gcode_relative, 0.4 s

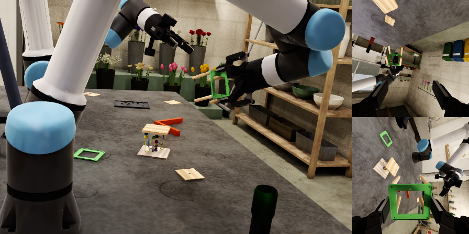R 521 -143 241, -46 79 -41, -5 43 90, 74. L 474 95 308, 47 -78 -40, 78 59 -23, 85. Camera 67 -1169 439, 30 92 -26, 95 -28 10

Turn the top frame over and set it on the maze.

T1 G91 G1 X-2.5 Y78.9 Z18.1 A19.3 B2.2 C2.0 S64.0
T2 G91 G1 X-13.4 Y-14.2 Z-5.9 A-8.5 B-16.9 C-1.4 S85.4
